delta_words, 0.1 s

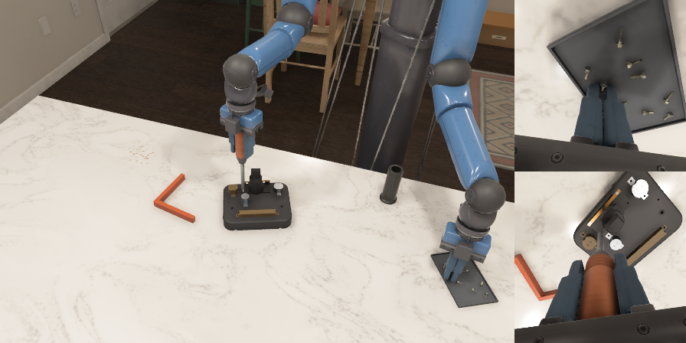R -41 730 881, -1 100 -2, 83 0 -56, 32. L 458 896 620, -10 98 -19, 89 0 -47, 6. Base. Camera 1674, 0 68 74, 100 0 0

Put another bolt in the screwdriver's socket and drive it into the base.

R left 1 near 1 tipaway 0 close 32 L left 1 down 2 near 1 tipaway 0 open 2 B500500500
